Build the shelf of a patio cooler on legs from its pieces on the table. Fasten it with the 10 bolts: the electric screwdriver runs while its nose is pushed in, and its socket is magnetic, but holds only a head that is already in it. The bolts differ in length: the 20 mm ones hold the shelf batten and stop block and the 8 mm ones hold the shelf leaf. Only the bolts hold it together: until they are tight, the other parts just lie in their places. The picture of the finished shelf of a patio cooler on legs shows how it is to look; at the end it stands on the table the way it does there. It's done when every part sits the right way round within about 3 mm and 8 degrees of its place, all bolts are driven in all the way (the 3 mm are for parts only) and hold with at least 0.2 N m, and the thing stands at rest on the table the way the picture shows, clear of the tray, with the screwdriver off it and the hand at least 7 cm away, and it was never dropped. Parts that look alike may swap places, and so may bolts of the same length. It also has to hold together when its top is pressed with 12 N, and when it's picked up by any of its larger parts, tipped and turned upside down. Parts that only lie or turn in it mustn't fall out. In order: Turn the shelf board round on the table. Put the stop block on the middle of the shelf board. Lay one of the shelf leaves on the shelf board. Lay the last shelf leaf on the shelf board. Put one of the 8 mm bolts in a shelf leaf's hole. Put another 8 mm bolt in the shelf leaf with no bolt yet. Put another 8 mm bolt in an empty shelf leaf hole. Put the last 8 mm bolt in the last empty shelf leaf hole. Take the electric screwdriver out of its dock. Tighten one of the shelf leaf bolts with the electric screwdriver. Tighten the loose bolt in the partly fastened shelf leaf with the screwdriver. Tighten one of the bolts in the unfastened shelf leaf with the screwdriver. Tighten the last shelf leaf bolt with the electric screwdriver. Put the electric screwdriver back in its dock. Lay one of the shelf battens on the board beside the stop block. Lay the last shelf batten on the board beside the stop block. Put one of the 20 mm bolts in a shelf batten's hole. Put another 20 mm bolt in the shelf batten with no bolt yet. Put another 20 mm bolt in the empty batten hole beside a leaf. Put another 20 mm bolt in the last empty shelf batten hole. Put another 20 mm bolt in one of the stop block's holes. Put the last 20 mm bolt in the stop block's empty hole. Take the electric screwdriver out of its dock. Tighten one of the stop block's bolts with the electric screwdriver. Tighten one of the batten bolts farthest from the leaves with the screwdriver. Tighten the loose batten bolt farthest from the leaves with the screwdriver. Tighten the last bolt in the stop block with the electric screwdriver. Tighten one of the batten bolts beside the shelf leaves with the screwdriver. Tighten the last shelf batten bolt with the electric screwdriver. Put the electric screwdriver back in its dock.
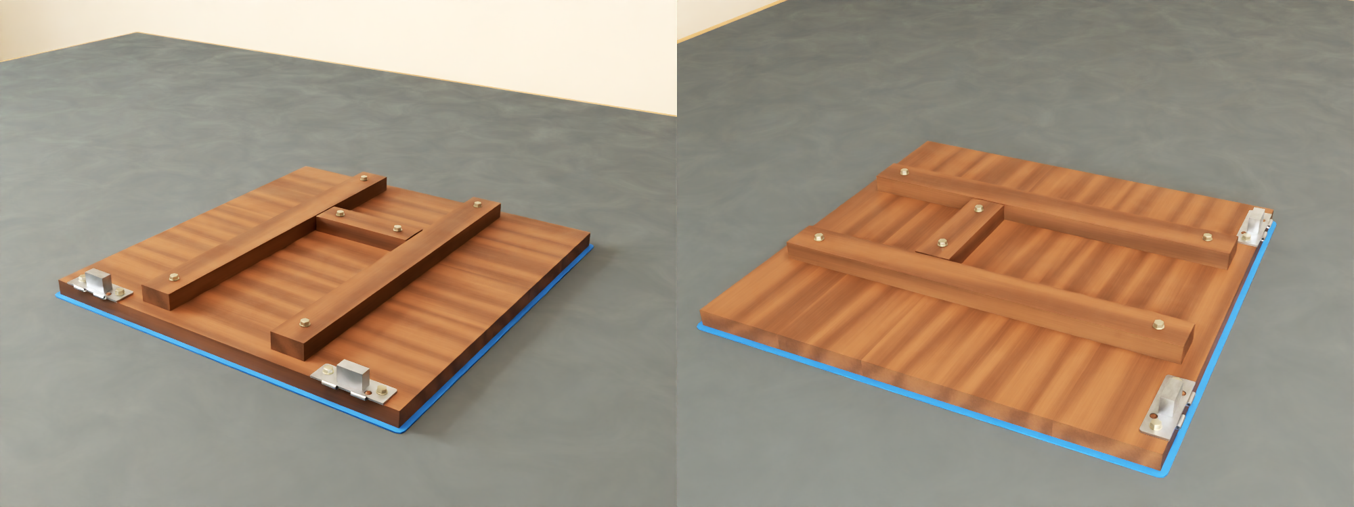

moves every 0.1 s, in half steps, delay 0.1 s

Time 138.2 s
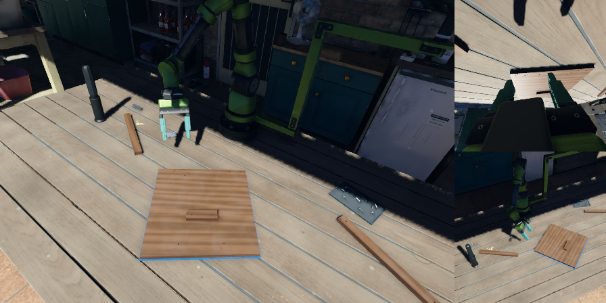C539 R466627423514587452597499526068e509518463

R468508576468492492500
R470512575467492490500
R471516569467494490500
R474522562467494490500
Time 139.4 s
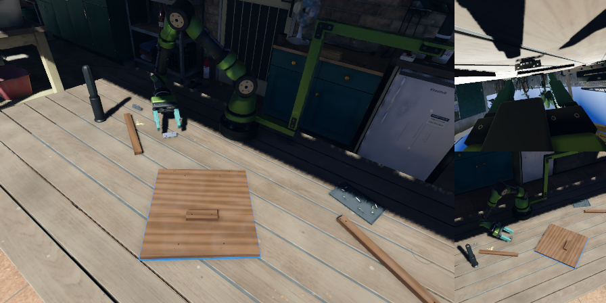C539 R453637453530549418594500534068e465541473

hold
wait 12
R500504500500500500496
R502508500
R502514500
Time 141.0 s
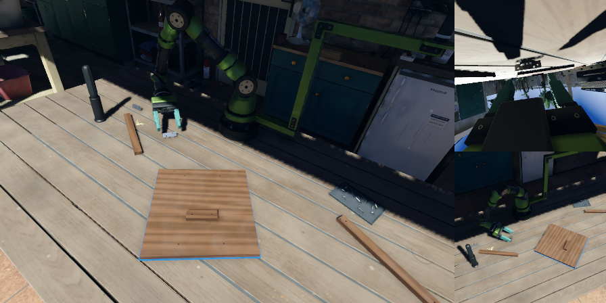C539 R454638453530550419594500534068e465541473

R500522502
R500526502500500500497
R500524502
R500520500
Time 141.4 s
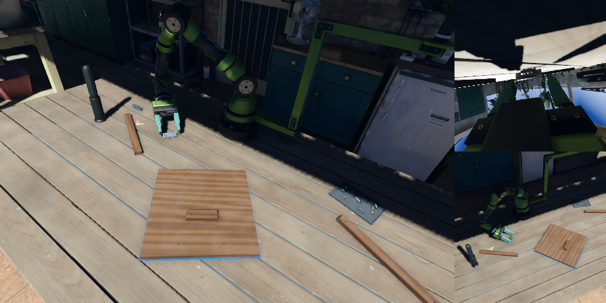C539 R454642453530550418594500535061e463545473

R498512500
hold
hold
R500500500500500500496
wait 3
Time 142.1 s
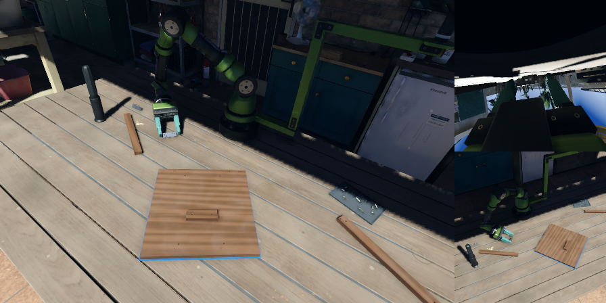C539 R454645453530550419594500535061e461547473

hold
R500500500500500500496
hold
R500500500500500500496
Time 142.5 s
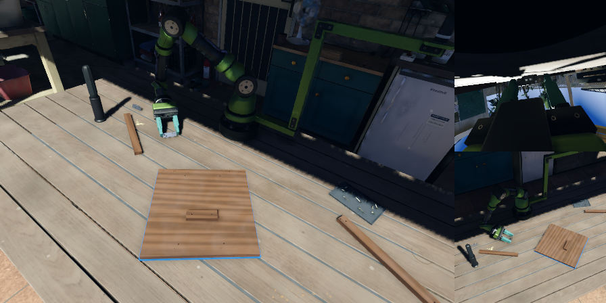C539 R454645453530550419594500535053e461547473

hold
R500500500500500500496
hold
R500500500500500500496
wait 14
R500496500502500500500
R500490500504500501500
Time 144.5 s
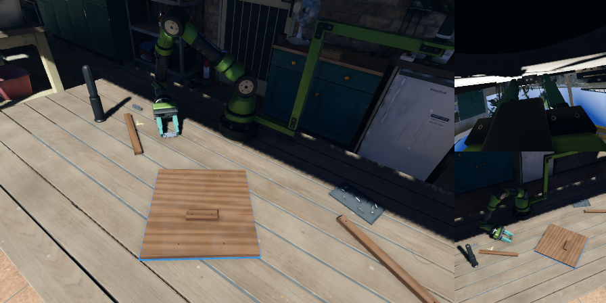C539 R454644453530550419594500535051e461547473

R498484498509498502500
R495480497513498506500
R493484493522498508500
R490490492527500511500
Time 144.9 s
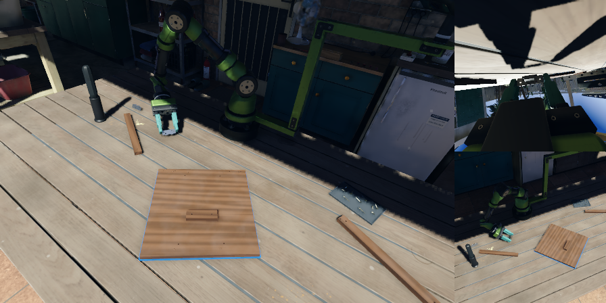C539 R453641453529557423594500535051e465542470

R486494489531498512500
R483496487533498512500
R481496485533498514500
R481496485531498514500
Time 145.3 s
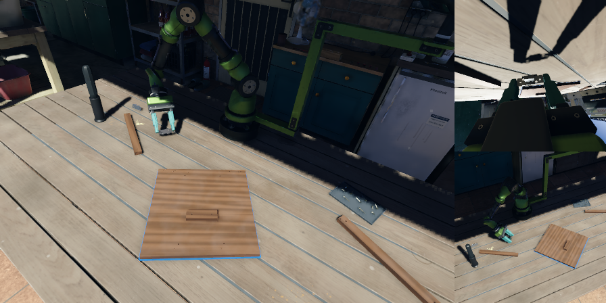C539 R450640450524576440593499536051e475534460

R481498485531498512500
R480500483531498512500
R480498483533498514500
R480498483533498514500
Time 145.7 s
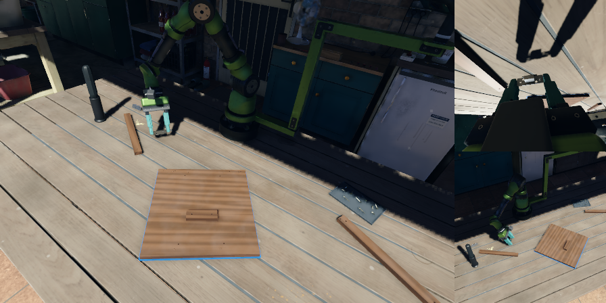C539 R445639447517590460593499538051e484530452

R480498483531498514500
R483500485531498514500
R483500485531500514500
R481500485531500514500
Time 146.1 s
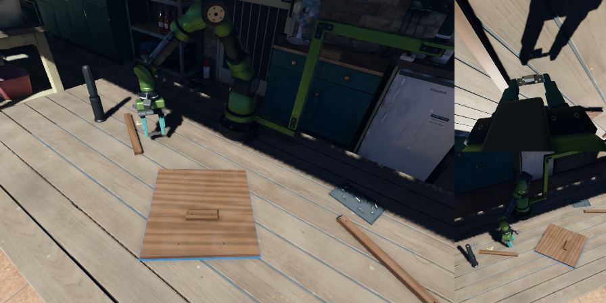C539 R442639444509598481592500539051e493529444

R480500483531498514500
R480502483531498514500
R480502483531498514500
R480502483531498514500
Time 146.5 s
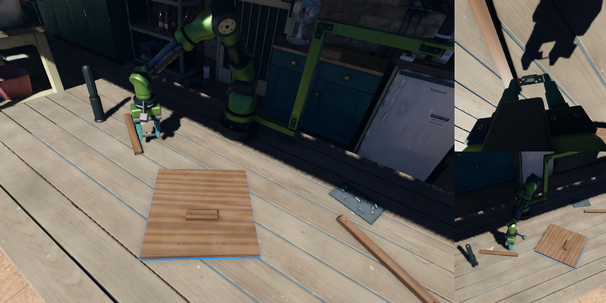C539 R437639440497600508592500540051e500533433

R478502484531498514500
R479502486531498514500
R481504485531498514500
R481504485531498514500
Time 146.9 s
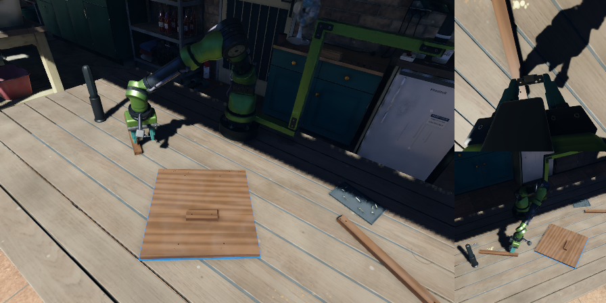C539 R433639436486594531591500541051e506542419

R483504487532498516500
R485506487532498516500
R487508488531498514500
R488510490529498513500
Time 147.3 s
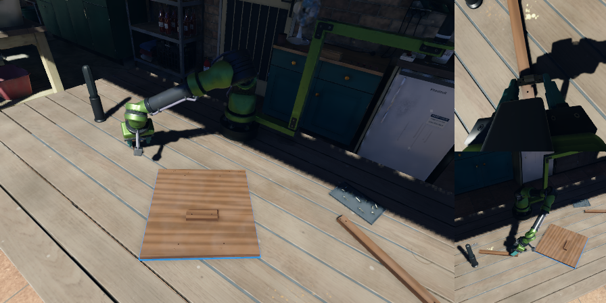C539 R429641433476582552591500542051e512556408

R490512492523498512500
R493512495518498509500
R496510499
R500510500502500502500
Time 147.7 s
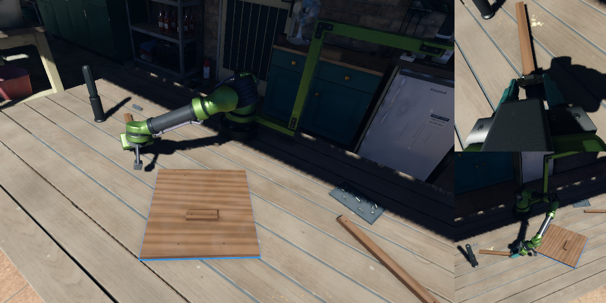C539 R427643432470570565590499543051e515570402

R500508500
R500506500
R500504502
hold
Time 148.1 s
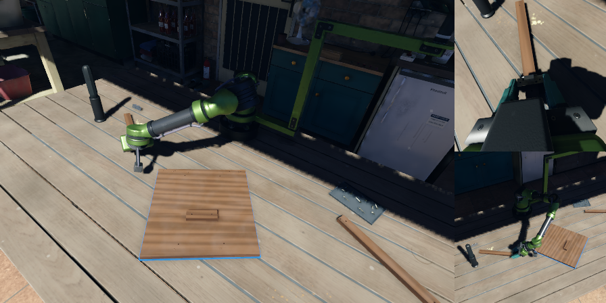C539 R427645432469570565590500543051e515571401

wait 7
R500500500500500500514
R500500500500500500509
hold
hold
hold
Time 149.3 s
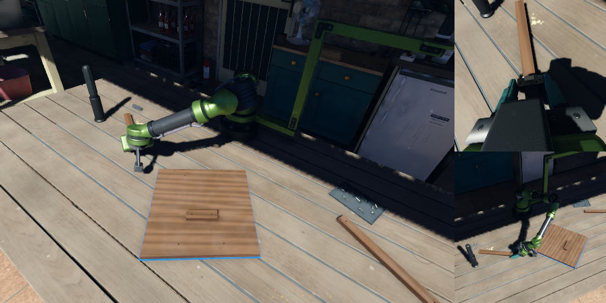C539 R427645432469570565590500543053e515571401

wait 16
R500498500
R502494498
R502488498495500497500
R500484500489500494496
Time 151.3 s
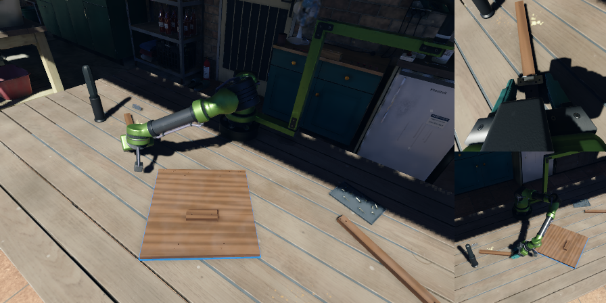C539 R428644432469570564590500543060e516571401

R500484502482500491500
R500486500475500489500
R498488500473500487500
R498490502473500485500
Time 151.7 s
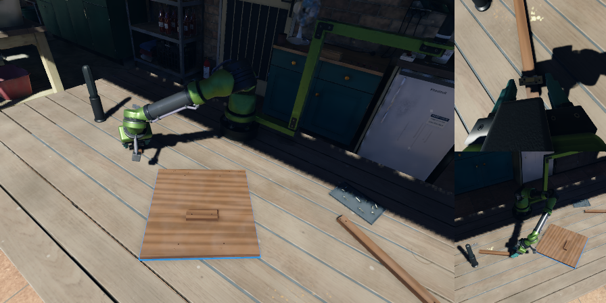C539 R427641432475581552590500543056e513561405

R498492502471500485496
R500494500471500485500
R500496500473500485496
R500496500473500485500
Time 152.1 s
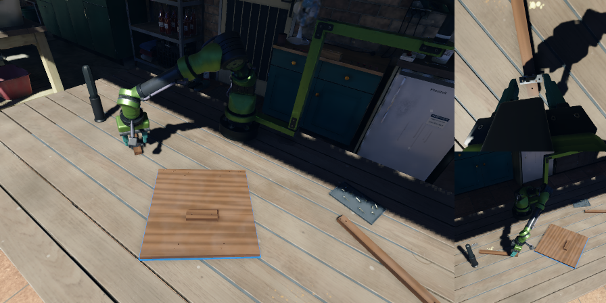C539 R427639432485593533590499543048e505549414

R500496500471502485496
R500498502471502487500
R498498502473500487500
R498498500475500489500
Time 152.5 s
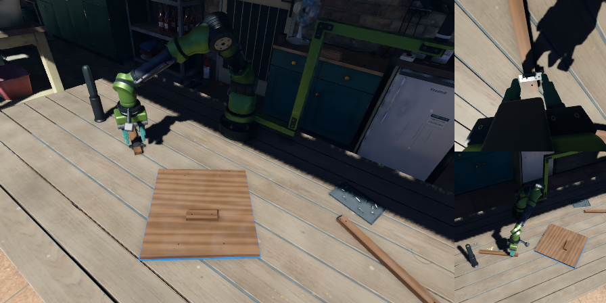C539 R427638432493599515590500543044e498541424

R500498500482500491500
R500500500489500494500
R500502500493500497500
hold
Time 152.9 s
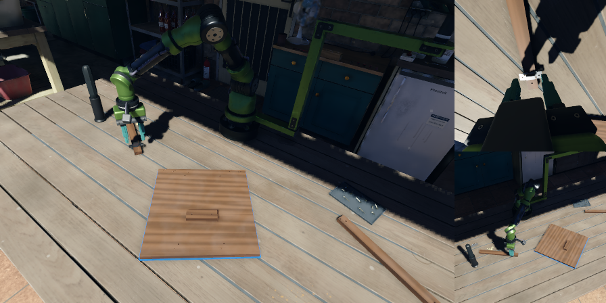C539 R427638432500600501590499543044e492538431

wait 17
R500500500500500500493
R500502500500502500500
R498508502500506500500
R498516502500508500504
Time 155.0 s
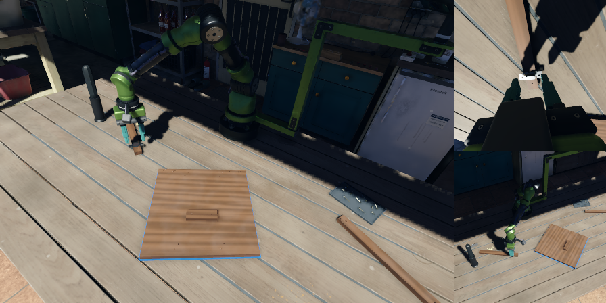C539 R427639432500600500591500542044e492538431

R500520500500506500500
R500520500500504500493
R500514500
R500508498
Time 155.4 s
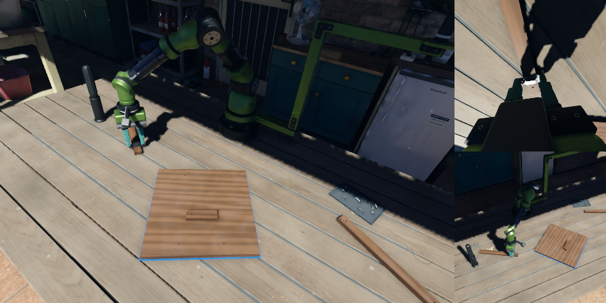C539 R427643433500600500592500538036e490540430

hold
R500500500
R500500500500500500493
hold
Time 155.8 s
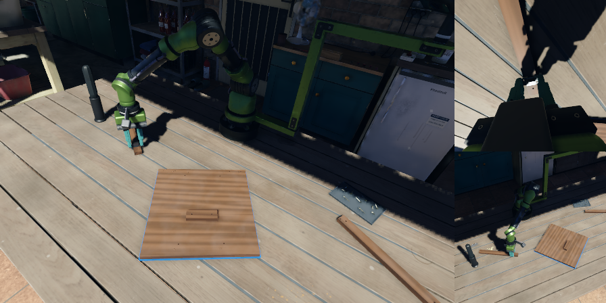C539 R427643432500600500592500538030e490540429

R500500500500500500493
hold
R500500500500500500493
hold
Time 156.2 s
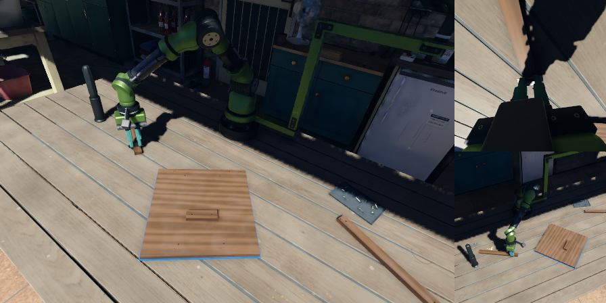C539 R427643432500600500592500538017e490540429

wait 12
R500498500
R502492500
R504486499
R507476496500502500500
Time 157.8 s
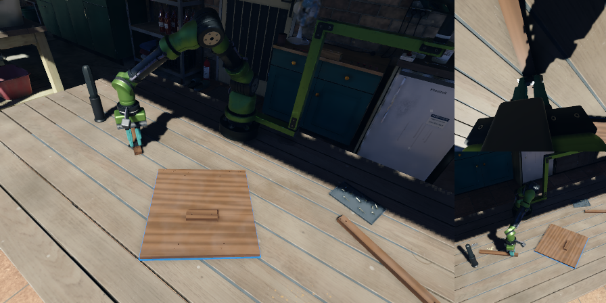C539 R427643432500600500592500538017e490540430

R516468489500506500500
R528466476500510500500
R540468468500512500500
R551474459500512500500
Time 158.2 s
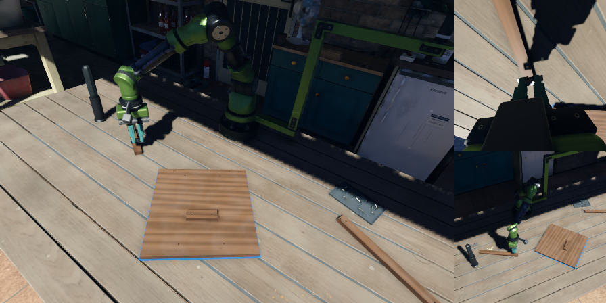C539 R432635429500600500594500533017e496536430

R558482452500514500500
R560488452502514500500
R558492452502514498500
R557496450500514498500
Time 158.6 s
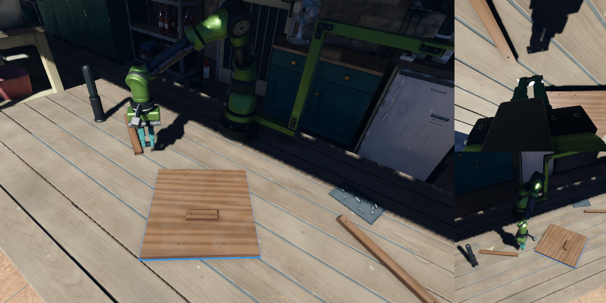C539 R443632420500600500597500525017e508532430

R557500448500512500500
R555506450500512500500
R552512455500512500500
R544516465500512500500
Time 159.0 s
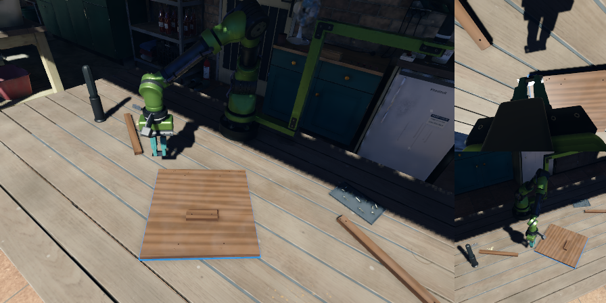C539 R455632409500600500599500515017e517532428

R534516475500510500500
R520512486
R509508494
hold
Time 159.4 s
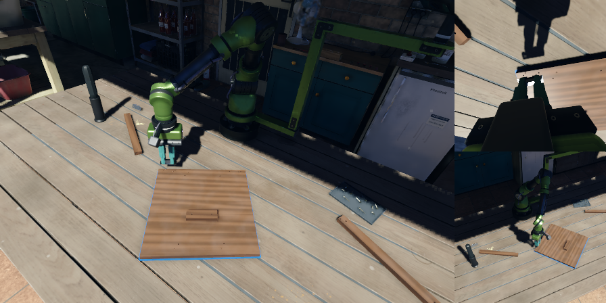C539 R463635403500600501600500508017e523534426

R500502500
hold
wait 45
R500502500
R500506500
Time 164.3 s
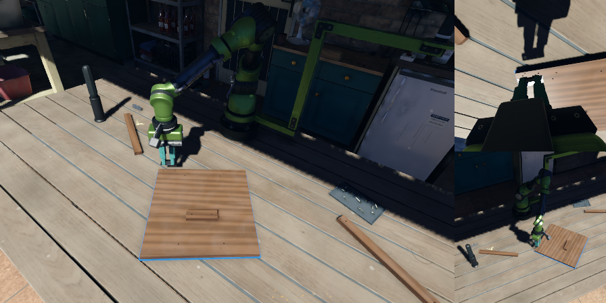C539 R463636402500600500600500508017e522534426

R500512500
R500520500
R500524500
R500522500
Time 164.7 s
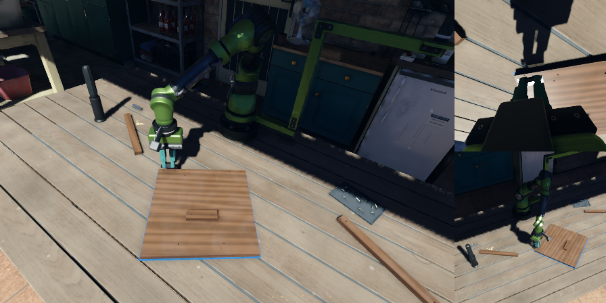C539 R463639403500600501600500508017e522535424

R500520498
R500514500
R500508500
R500504500
